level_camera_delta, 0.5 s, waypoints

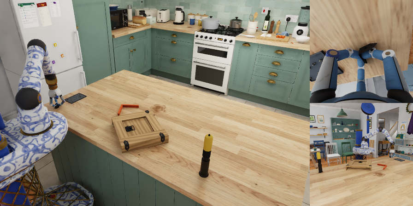R -728 862 1487, 1 100 0, -100 1 -2, 1, tips 0 -9 132, 7 4 133, -7 3 132. Base. Camera 868, 0 49 87, 100 0 0

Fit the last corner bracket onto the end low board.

R500481500500500500499t500504497i492495495m506498496
